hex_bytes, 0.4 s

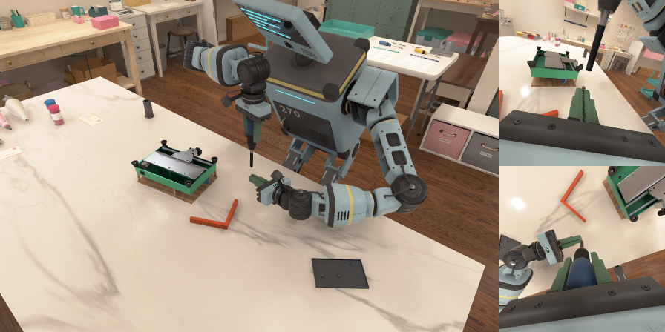R 12 545 878, -1 100 -1, -63 0 78, 34. L 19 711 867, -65 14 75, 75 0 66, 2. Base. Camera 827, 0 60 80, 100 -1 0

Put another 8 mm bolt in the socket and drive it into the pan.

800800800800800800FF880880380D7F880A7F7FFF800800800
